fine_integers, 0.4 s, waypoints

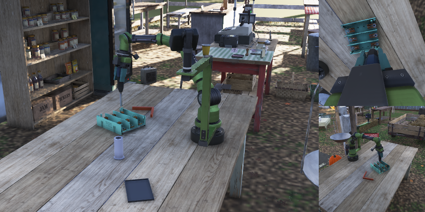R 515 -74 243, 9 22 -97, 92 -40 0, 37. Camera -346 1702 771, 32 -89 -33, -94 -34 1
51468,-7361,24296,-25005,-16426,-3036,3748

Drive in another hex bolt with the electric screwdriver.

51891,-7495,24053,-25003,-16421,-3049,2754
